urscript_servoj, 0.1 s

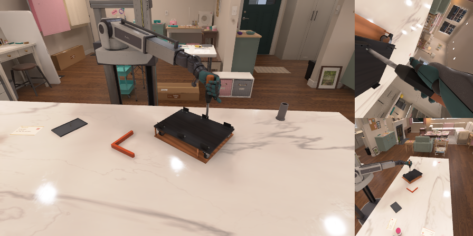R joints -54 79 194 -75 -27 -2, 639 612 219, 94 -19 -29, 18 98 -8, 0, tips 65 96 79, 21 41 86, 5 33 78, -11 31 73, -28 39 72. Torso joints 685. Base. Camera 1411 545 573, -85 -8 -52, -9 100 -1
servoj([-0.9466, 1.3862, 0.194, -1.3071, -0.4757, -0.0383])
rq_move(255)
set_thumb([0.065, 0.096, 0.079])
set_index([0.021, 0.041, 0.086])
set_middle([0.005, 0.033, 0.078])
set_ring([-0.011, 0.031, 0.073])
set_little([-0.028, 0.039, 0.072])
set_torso([0.685])
set_base([0.000, 0.000, 0.0000])

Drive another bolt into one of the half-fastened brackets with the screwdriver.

servoj([-0.9468, 1.3791, 0.195, -1.3108, -0.4738, -0.0294])
set_thumb([0.064, 0.095, 0.080])
set_index([0.021, 0.039, 0.081])
set_middle([0.005, 0.033, 0.071])
set_ring([-0.011, 0.031, 0.068])
set_little([-0.028, 0.038, 0.069])
